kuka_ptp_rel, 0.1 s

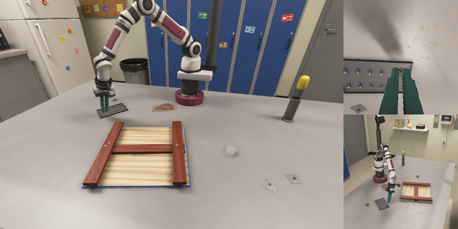R joints 43 46 94 -39 40 99, 304 -368 47, -8 -29 -95, 78 -61 12, 6. Camera 867 158 434, -81 -26 -52, -29 96 -2

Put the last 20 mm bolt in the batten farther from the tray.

PTP_REL {A1 -0.22, A2 -1.41, A3 1.05, A4 7.53, A5 1.40, A6 -7.83}
GRIP(0.0)
